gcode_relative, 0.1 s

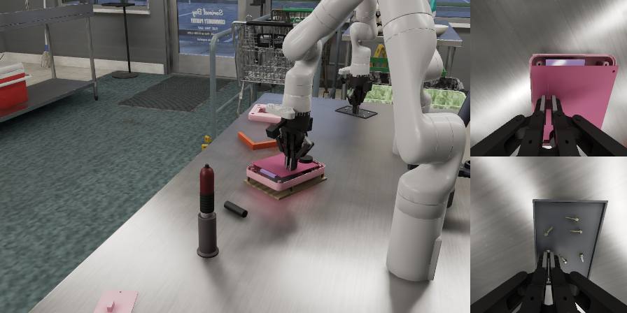R 261 -698 28, -1 0 -100, -43 -90 0, 2. L 372 51 81, 3 4 -100, 86 -51 0, 7. Camera 152 1186 579, 29 -87 -39, -95 -32 0

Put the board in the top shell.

T1 G91 G1 X0.0 Y0.0 Z0.0 A0.0 B0.0 C0.0 S0.0
T2 G91 G1 X0.9 Y-0.5 Z-0.9 A0.0 B0.0 C0.0 S0.4
